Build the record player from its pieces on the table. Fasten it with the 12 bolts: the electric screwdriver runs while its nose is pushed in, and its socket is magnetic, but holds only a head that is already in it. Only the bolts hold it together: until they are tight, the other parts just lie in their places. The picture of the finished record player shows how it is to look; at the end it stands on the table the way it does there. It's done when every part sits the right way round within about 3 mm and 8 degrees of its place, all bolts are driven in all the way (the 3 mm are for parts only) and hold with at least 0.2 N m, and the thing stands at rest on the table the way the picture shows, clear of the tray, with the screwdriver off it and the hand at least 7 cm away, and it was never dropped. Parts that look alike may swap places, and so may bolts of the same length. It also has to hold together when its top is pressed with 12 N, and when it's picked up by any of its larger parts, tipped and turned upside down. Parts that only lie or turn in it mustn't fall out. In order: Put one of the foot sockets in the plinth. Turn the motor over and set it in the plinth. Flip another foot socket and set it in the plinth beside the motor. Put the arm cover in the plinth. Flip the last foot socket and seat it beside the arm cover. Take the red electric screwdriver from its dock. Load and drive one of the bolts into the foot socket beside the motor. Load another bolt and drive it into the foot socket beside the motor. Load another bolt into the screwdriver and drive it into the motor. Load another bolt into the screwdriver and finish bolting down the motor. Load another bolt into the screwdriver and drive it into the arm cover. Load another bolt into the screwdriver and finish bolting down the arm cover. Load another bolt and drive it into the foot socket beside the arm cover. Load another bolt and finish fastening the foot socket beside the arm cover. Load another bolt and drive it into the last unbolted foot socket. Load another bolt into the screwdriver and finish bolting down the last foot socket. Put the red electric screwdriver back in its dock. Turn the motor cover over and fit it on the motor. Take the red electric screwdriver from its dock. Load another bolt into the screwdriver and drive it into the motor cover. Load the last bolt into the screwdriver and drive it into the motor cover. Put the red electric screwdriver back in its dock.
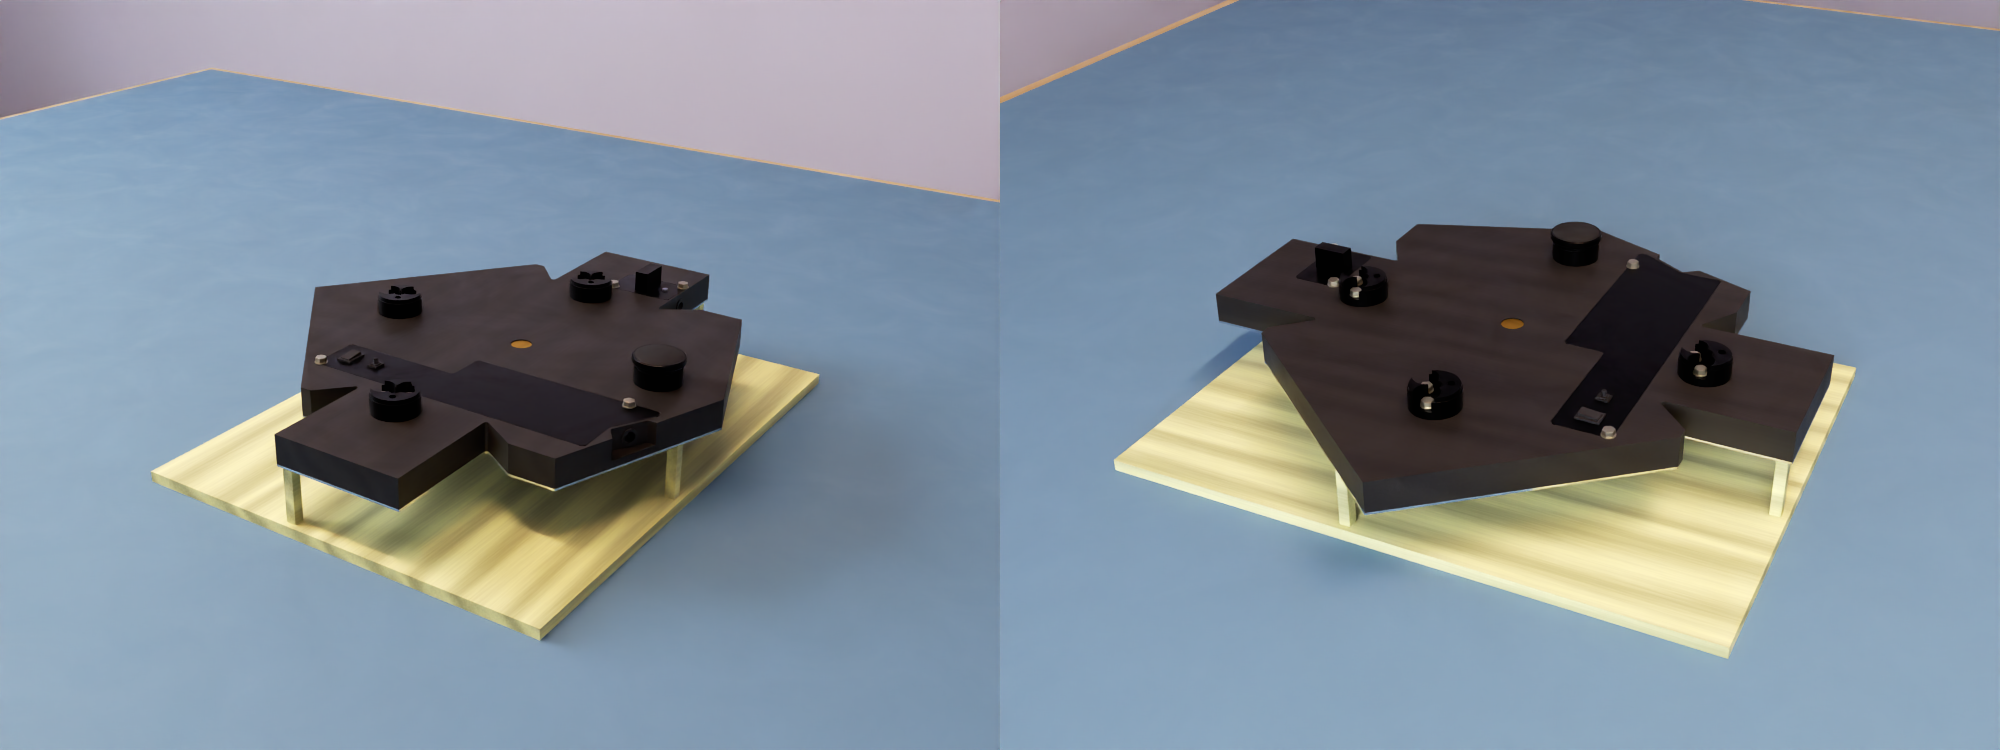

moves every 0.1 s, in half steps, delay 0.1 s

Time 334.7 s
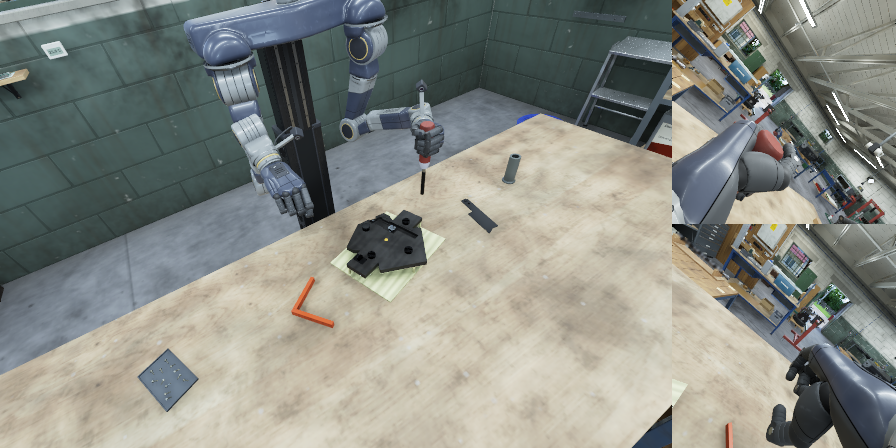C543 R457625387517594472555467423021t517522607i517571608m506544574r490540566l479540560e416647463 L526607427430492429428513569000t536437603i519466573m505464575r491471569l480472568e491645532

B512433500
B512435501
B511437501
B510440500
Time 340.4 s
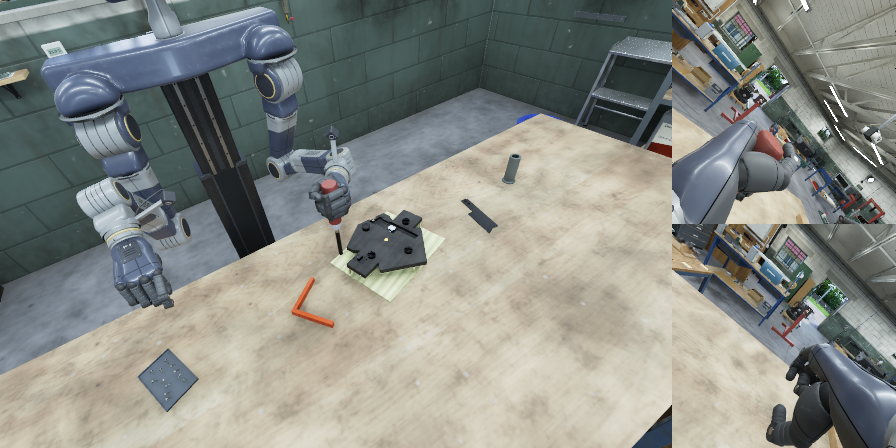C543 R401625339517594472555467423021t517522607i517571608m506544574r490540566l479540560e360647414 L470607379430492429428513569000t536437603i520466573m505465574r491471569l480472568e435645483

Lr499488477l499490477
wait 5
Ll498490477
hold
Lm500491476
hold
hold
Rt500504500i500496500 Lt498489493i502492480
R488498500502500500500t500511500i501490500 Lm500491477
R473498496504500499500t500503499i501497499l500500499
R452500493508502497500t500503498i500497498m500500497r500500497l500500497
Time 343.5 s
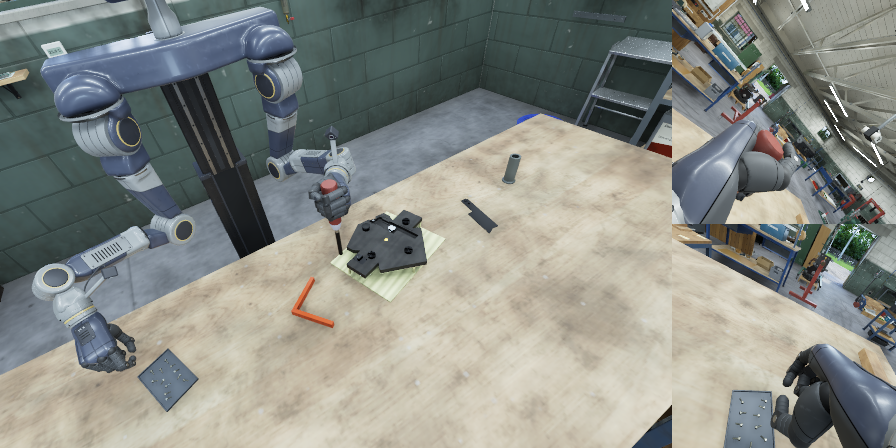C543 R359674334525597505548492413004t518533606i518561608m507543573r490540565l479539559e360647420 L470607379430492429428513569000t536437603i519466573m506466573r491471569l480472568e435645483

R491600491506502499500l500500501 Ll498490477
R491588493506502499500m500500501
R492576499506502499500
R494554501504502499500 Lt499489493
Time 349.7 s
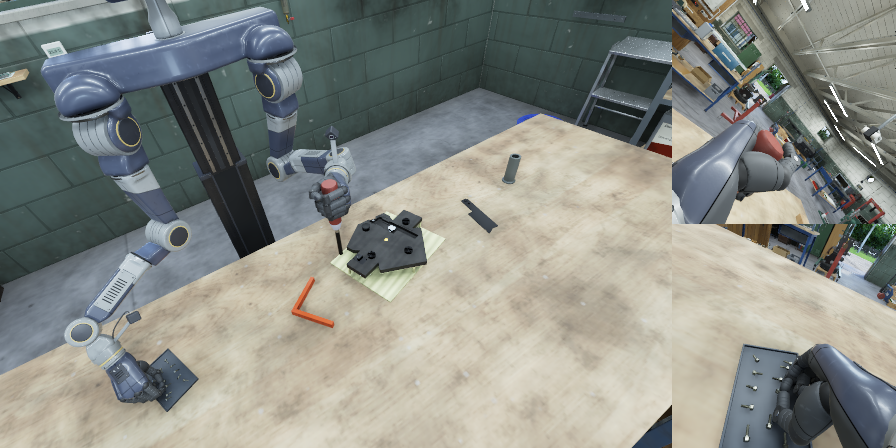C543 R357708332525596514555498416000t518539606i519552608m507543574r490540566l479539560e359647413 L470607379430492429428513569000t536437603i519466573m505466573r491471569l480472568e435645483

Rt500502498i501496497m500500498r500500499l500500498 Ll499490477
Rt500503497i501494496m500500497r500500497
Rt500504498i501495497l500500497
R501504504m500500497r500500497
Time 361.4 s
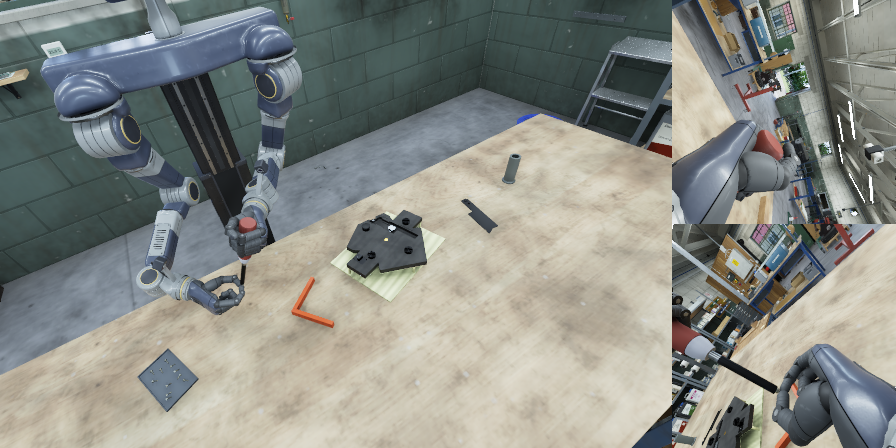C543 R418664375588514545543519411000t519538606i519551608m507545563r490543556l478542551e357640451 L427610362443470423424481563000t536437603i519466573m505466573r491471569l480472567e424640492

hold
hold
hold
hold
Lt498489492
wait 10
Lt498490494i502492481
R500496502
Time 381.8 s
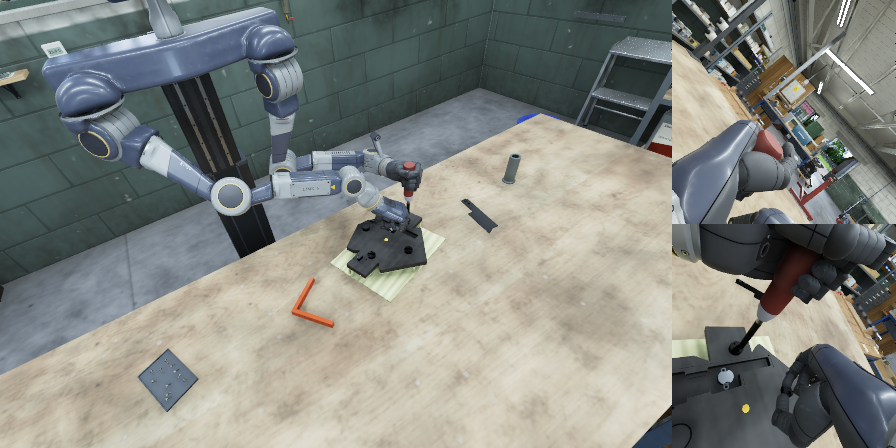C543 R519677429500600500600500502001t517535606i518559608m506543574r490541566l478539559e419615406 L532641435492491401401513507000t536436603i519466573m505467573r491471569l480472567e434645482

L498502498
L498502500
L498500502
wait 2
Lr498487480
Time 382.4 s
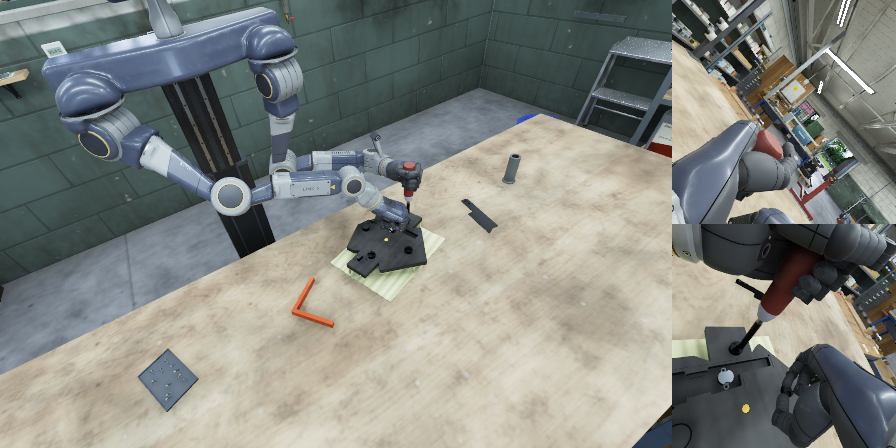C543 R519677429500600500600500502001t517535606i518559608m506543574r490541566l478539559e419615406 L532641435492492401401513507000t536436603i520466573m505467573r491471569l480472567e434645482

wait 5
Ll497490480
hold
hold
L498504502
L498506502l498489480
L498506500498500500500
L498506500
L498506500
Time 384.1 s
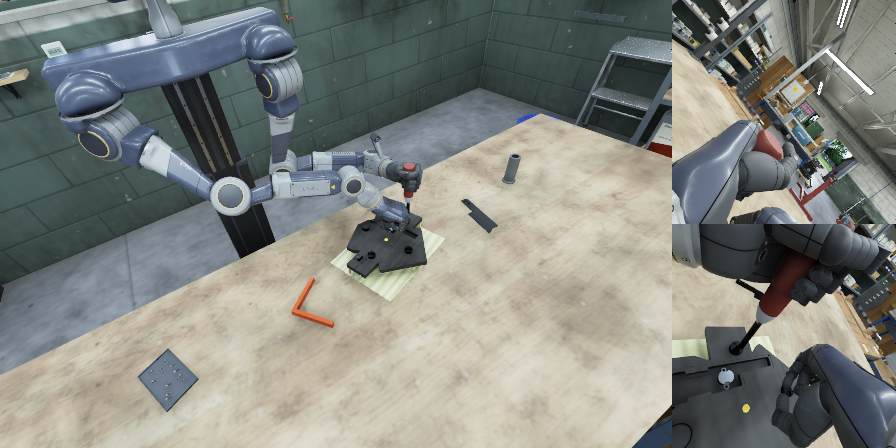C543 R519677429500600500600500502001t517535606i518559608m506543574r490541566l478539559e419615406 L532642435492491401401513506000t536436603i520466573m506467573r491471569l480472567e434645481

hold
hold
hold
hold
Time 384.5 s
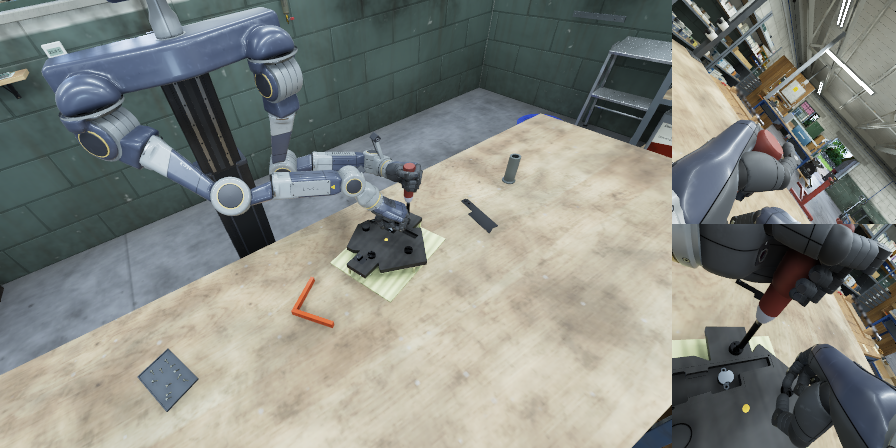C543 R519677429500600500600500502001t517535606i518559608m506543574r490541566l478539559e419615406 L532642435492491401401513506000t536436603i520466573m506467573r491471569l480472567e434645481

L498506500
hold
L498508500
hold
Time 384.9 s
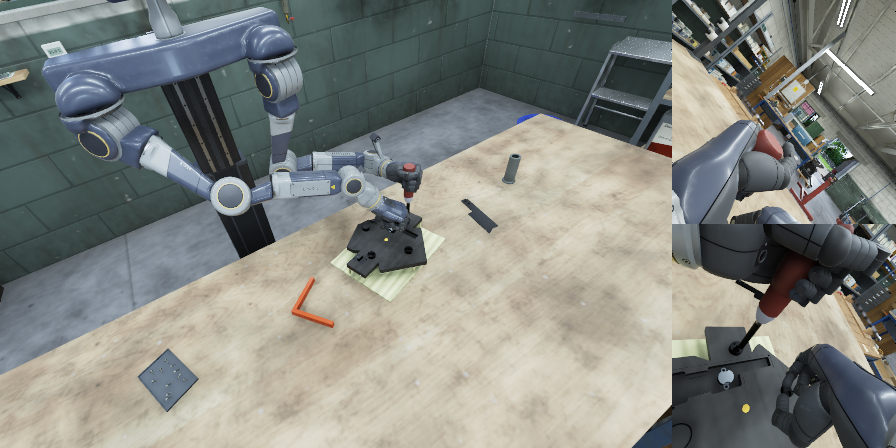C543 R519677429500600500600500502001t517535606i518559608m506543574r490541566l478539559e419615406 L532642435492491401401513506000t536436603i520466573m506467573r491471569l480472567e434645481

hold
hold
hold
L498508500
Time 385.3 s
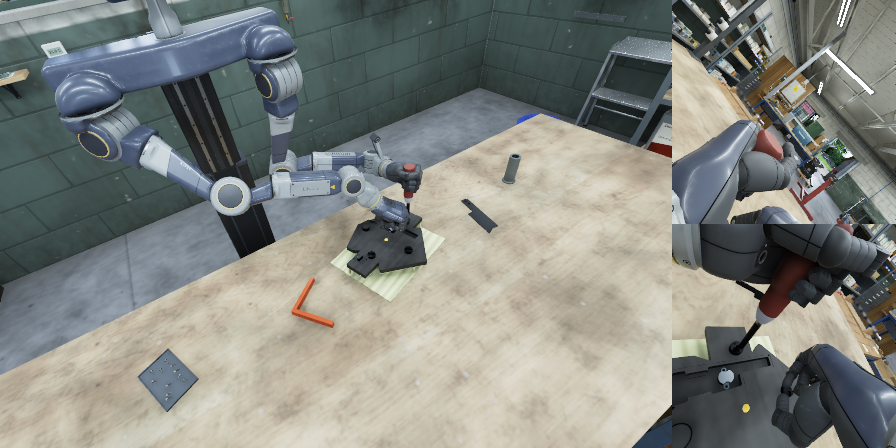C543 R519677429500600500600500502001t517535606i518559608m506543574r490541566l478539559e419615406 L532642435492492401401513506000t536436603i520466573m506467573r491471569l480472567e434645481

hold
hold
hold
hold
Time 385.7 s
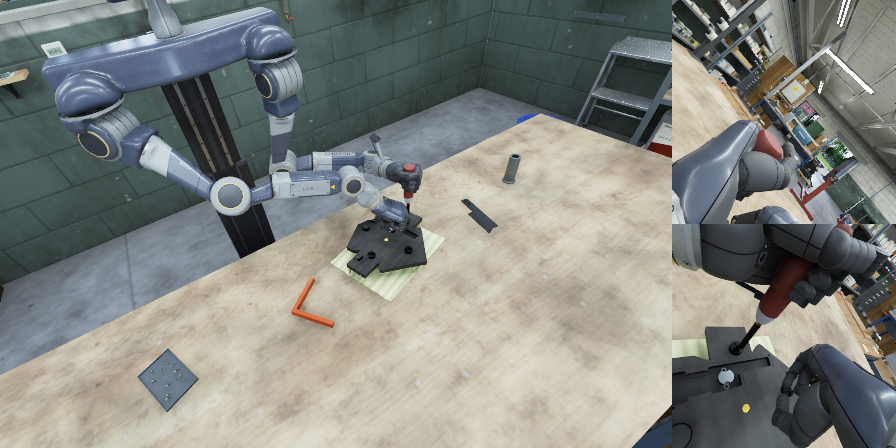C543 R519677429500600500600500502001t517535606i518559608m506543574r490541566l478539559e419615406 L532642435492492401401513507000t536436603i520466573m506467573r491471569l480472567e434645481

hold
hold
L498508502
hold
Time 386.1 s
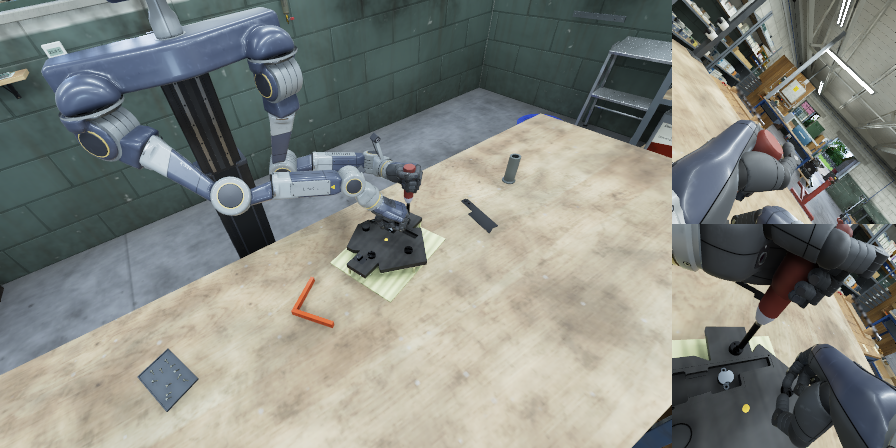C543 R519677429500600500600500502001t517535606i518559608m506543574r490541566l478539559e419615406 L532642435492492401401513507000t536436603i520466573m506467573r491471569l480472567e434645481

hold
hold
hold
hold
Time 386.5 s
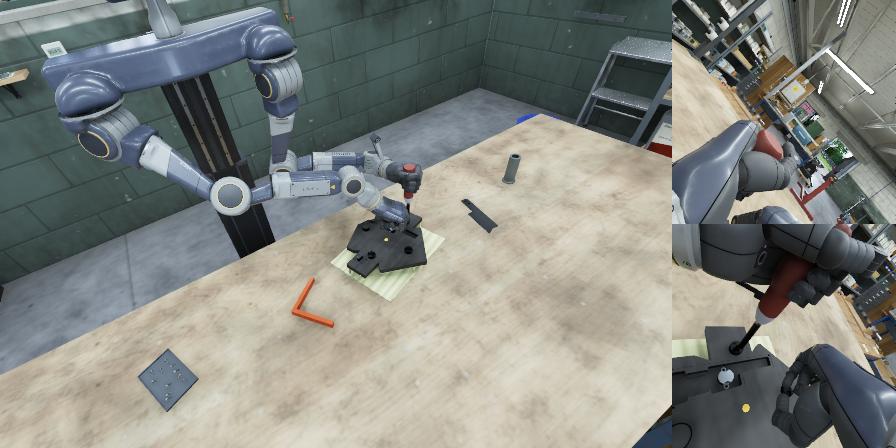C543 R519677429500600500600500502001t517535606i518559608m506543574r490541566l478539559e419615406 L532642435492492401401513507000t536436603i520466573m506467573r491471569l480472567e434645481

hold
Ll499489479
L496508501
hold
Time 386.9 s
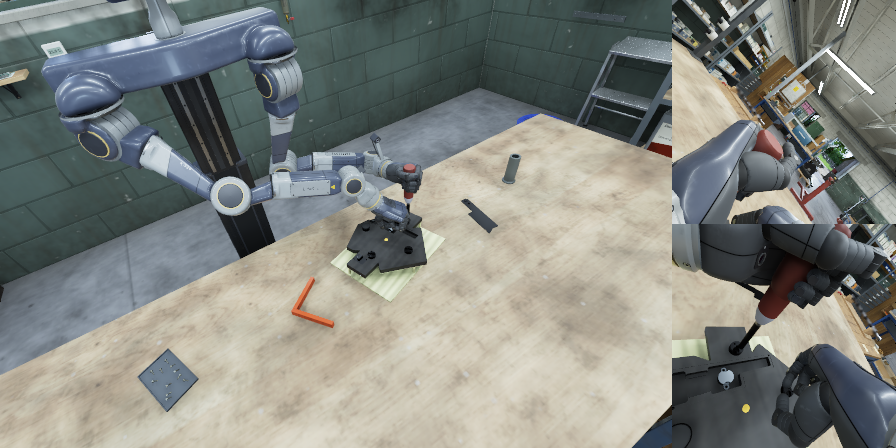C543 R519677429500600500600500502001t517535606i518559608m506543574r490541566l478539559e419615406 L532642435492492401401513506000t536436603i520466573m506467573r491471569l481472567e434645481

hold
Ll498489479
hold
hold
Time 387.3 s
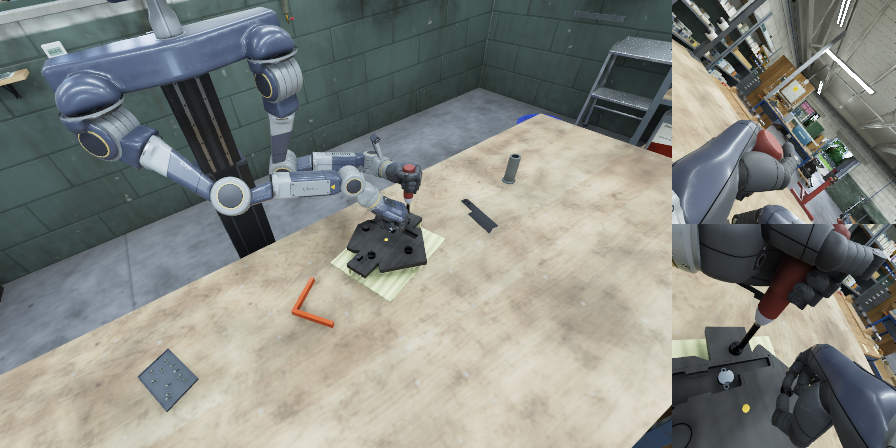C543 R519677429500600500600500502001t517535606i518559608m506543574r490541566l478539559e419615406 L532643435492492401401513507000t536436603i520466573m506467573r491471569l481472567e434645481

Ll498489480
Lt497490494
L498508502
hold
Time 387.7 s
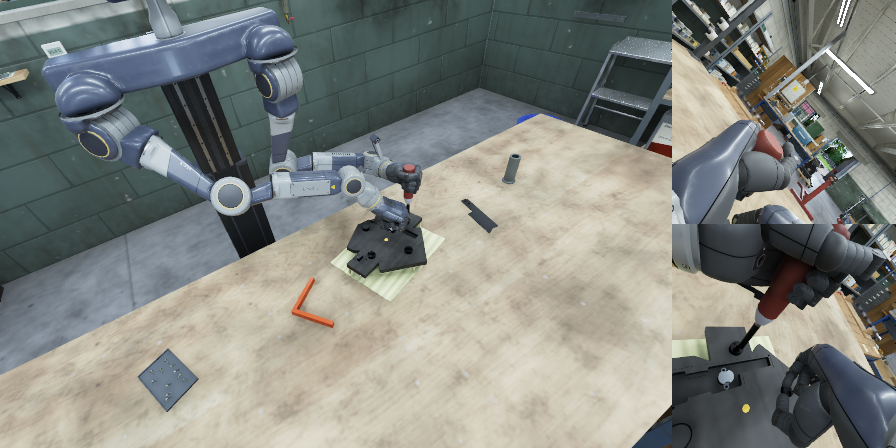C543 R519677429500600500600500502001t517535606i518559608m506543574r490541566l478539559e419615406 L532643435492492401401513507000t536436603i520466573m506467573r491471569l480472567e434645481

L498508500
hold
hold
R489498494500504500500
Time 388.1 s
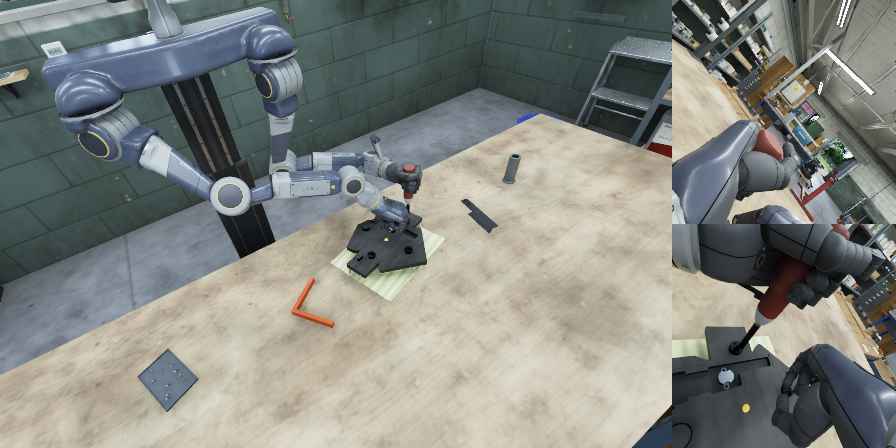C543 R519677429500600500600500502001t517535606i518559608m506543574r490541566l478539559e419615406 L532643435493492401401513506000t536436603i520466573m506467573r491471569l480472567e434645481

R475500483500510500500
R457502472500518500500
R442502464500524500500
R423504455500530500500
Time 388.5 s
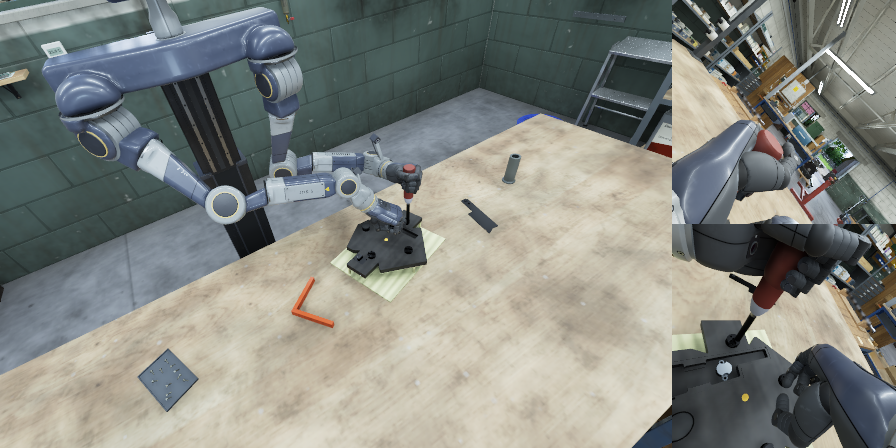C543 R513677425500600500600500492001t517535606i518559608m506543574r490541566l478539559e411622399 L532643435492492401401513506000t536436603i520466573m506467573r491471569l480472567e434645481

R410504451500536500500e420554467 Ll497490480
R405500447500536500500
R407496445500536502500
R407498445498536502500
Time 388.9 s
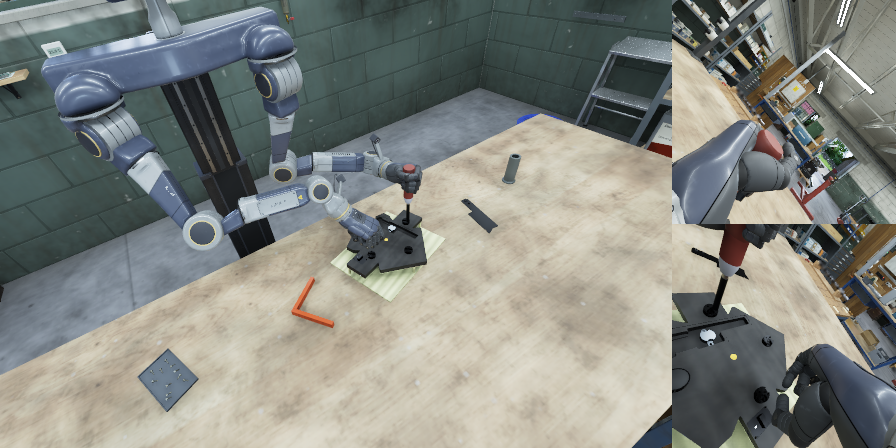C543 R494678413501600501594499466001t517535606i518559608m506543574r490541566l478539559e392634394 L532643435492492401401513507000t536436603i520466573m506467573r491471569l480472567e434645481

R409498445498536502500 Lm500489481
R411498446500536502500 Ll498489480
R411496446500536502500
R411496444498536502500 Lt498490494
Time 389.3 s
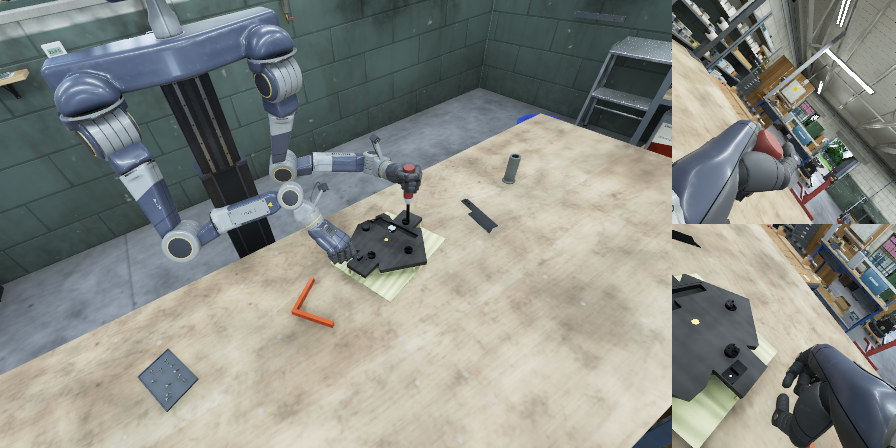C543 R474677401501600501581500442001t517535606i518559608m506543574r490541566l478539559e374642399 L532643435492492401401513507000t536436603i520466573m506467573r491471569l480472567e434645481

R413498444498536502500
R411500446498536502500
R409502447498536502500 Lt498490493
R410504449500536502500
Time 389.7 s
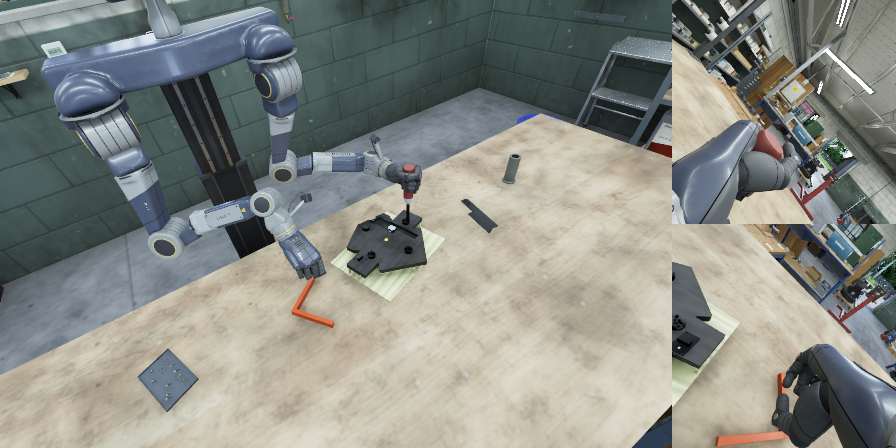C543 R455676389501600500562499422001t517535606i518559608m506543574r490541566l478539559e360646412 L532643435492492401401514507000t536436603i520466573m506467573r491471569l480472567e434645481

R408506451500536502500 Ll498489479
R407506447498536502500
R411504442498536502500
R415504442500536502500
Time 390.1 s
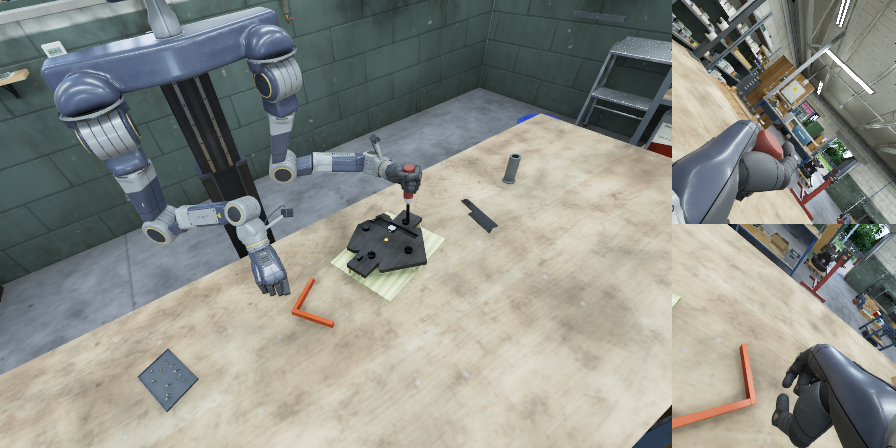C543 R435677377501600500539500408001t517535606i518559608m506543574r490541566l478539559e351646427 L532643435492492401401514507000t537436602i520466573m506467573r491471569l480472567e434645481

R415504442500536502500 L500510500
R415504442498536502500
R413502444498536502500e504492538
R409502447500536500500
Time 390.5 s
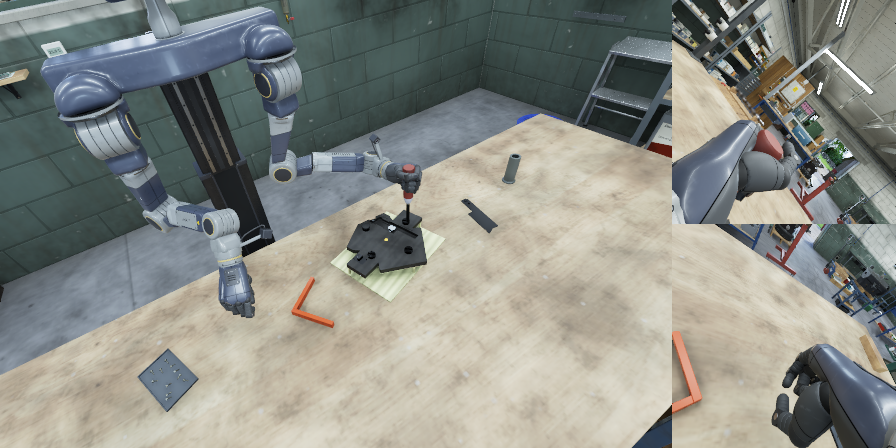C543 R415678364500600500512500401001t517535606i518559608m506543574r490541566l478539559e350644436 L532643435492492401401514507000t537436602i520466573m506467573r491471569l480472567e434645481

R410504451498536500500
R421506455496540501500 Lm499490480
R431510458496546501500
R440518464494552499500 Lt497490494
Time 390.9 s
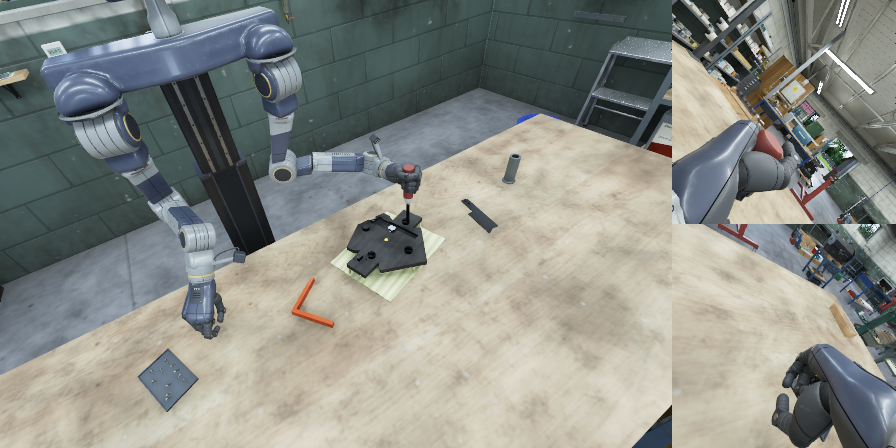C543 R397679353501600499482499402001t517535606i518559608m506543574r490541566l478539559e352644439 L532643435492492401401514507000t537436602i520466573m505467573r491471569l480472567e434645481

R447524469492556497500
R454526474489560496500
R460528478489562496500
R461530480489564496500
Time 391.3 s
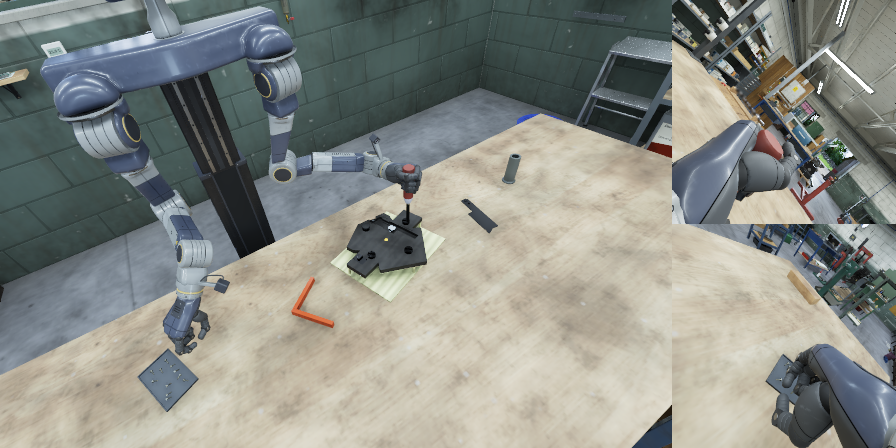C543 R385684346502600492442494419001t517535606i518559608m506543574r490541566l478539559e354645435 L532643435492492401401514507000t536436602i520466573m505467573r491471569l480472567e434645481

R460528478487564496500 Lt497490494
R462528475487564496500 Li501491481
R462528475489564494500
R464526477489566494500
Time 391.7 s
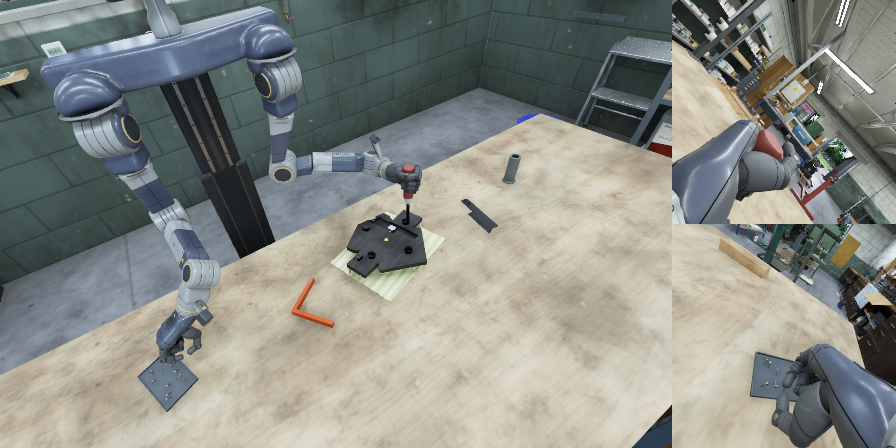C543 R376691341499598482410492457001t517535606i518559608m506543574r490541566l478539559e356646424 L532643435492492401401514507000t536436603i519466573m505467573r491471569l480472567e434645481

R465526479489566496500
R463528479489564496500
R461528482489562496500 Lr499487479
R465526485489556496500 Lm500489481
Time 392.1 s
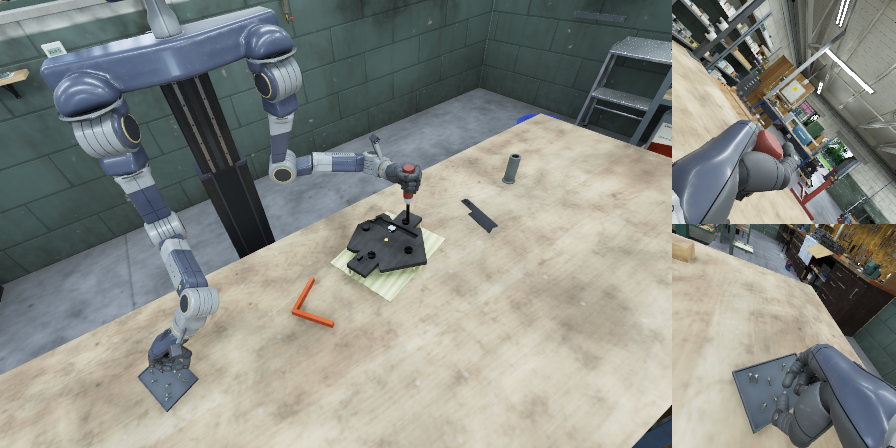C543 R368697335493597476400494506001t517535606i518559608m506543574r490541566l478539559e358646411 L532643435492492401401514507000t536436603i519466573m505467573r491471569l480472567e434645481

R474524486491546495500
R482516488495532497500
R489510494498520498500
R496504499498510498500
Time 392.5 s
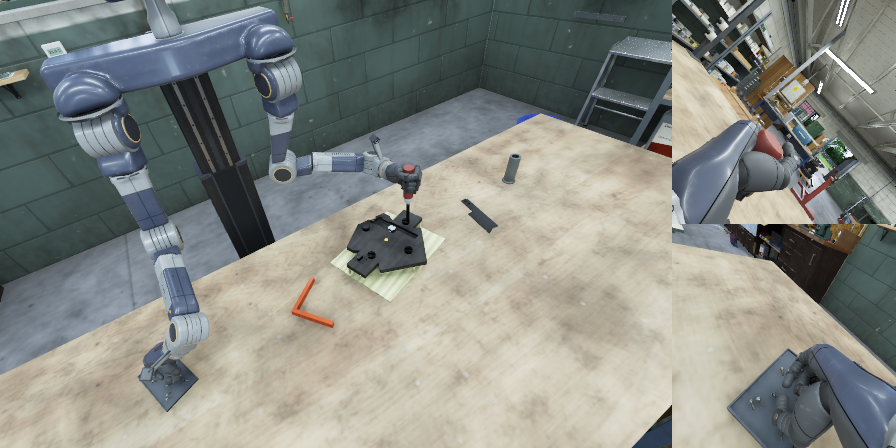C543 R362702332487596474407498536001t517535606i518559608m506543574r490541566l478539559e359645404 L532643435492492401401514507000t536436603i519466573m505467573r492471569l480472567e434645481

hold
Lr498487480
hold
Li502491481
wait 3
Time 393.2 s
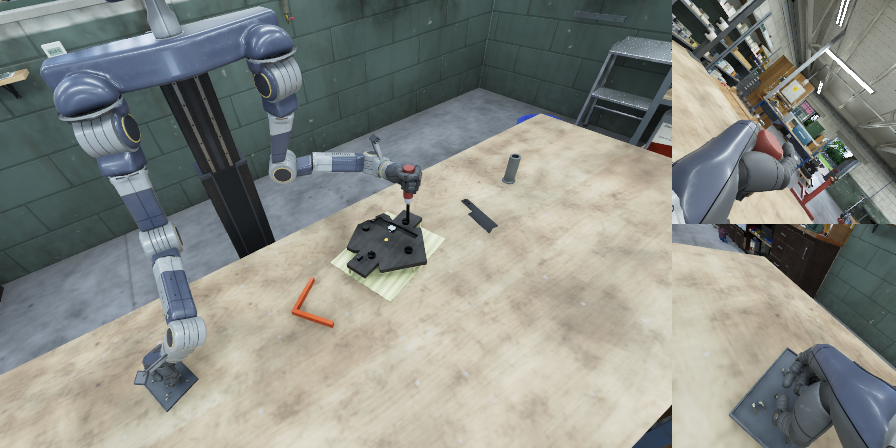C543 R362702332487596474408498538001t517535606i518559608m506543574r490541566l478539559e359645403 L532643435492492401401514507000t536436603i519466573m505467573r491471569l480472567e434645481

hold
Lt498490494
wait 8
R502502502500502500500
R503510504500506500500
R503518504500510502500
R504522501500510500500 Lm500490480
R504520499500508500500
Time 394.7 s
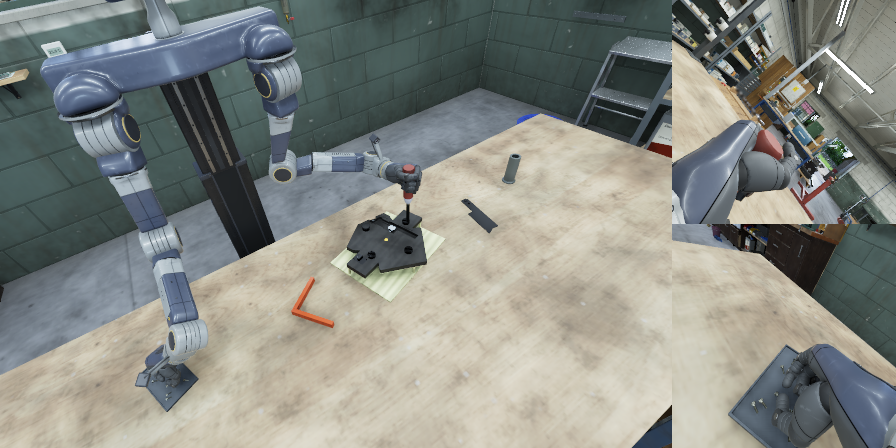C543 R362705332485596474410498543001t517535606i518559608m506543574r490541566l478539559e360644401 L532643435492492401401514507000t536436603i519466573m505467573r491471569l480472567e434645481

R502514500
R502508502
hold
hold
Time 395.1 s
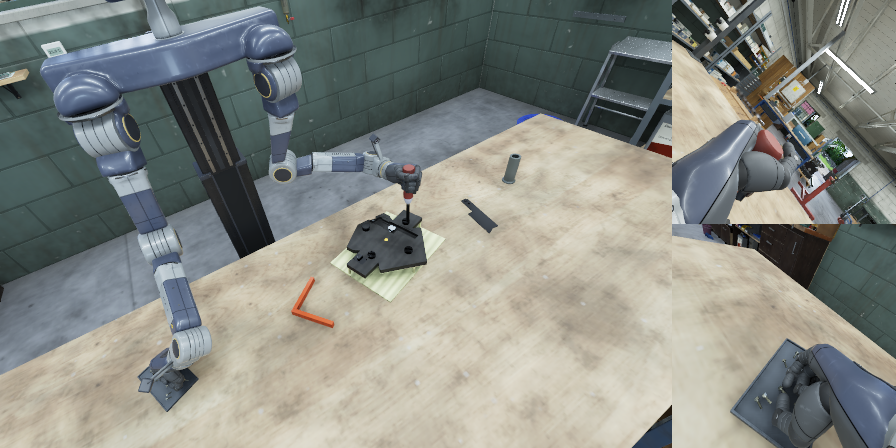C543 R363708332485596475411498546001t518536606i518559608m506543574r490541566l478539559e361644399 L532643435492492401401514507000t536436603i519466573m506467573r491471569l480472567e434645481

hold
Rt499499501
Ri500499500
hold
R500502500
R498504500t499499502
R498506500
hold
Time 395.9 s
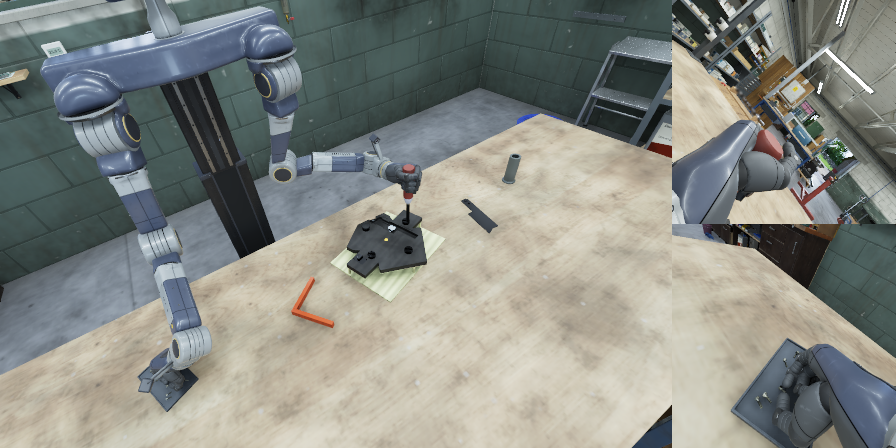C543 R363708332485596475411498545000t517536606i518558608m506543574r490541566l478539559e361644399 L532643435492492401401514507000t536436603i519466573m506467573r491471569l480472567e434645481

Rt500498502
hold
Rt500497503
Rt500502502i500495501
Rt500503501i500495500 Lt497490493
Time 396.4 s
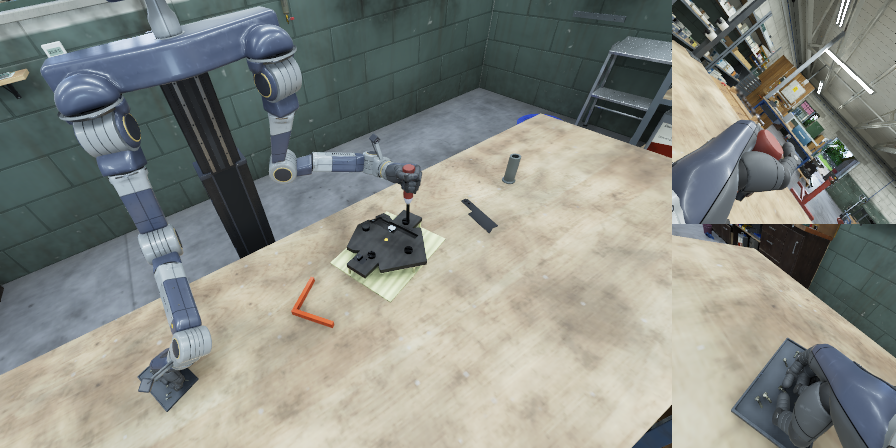C543 R363708332485596475411498545000t517536606i518558608m506543574r490541566l478539559e361644399 L532643435492492401401514507000t536436603i519466573m506467573r491471569l480472567e434645481

hold
Rt500502500i501496499
Rt500502501
Rt500502501
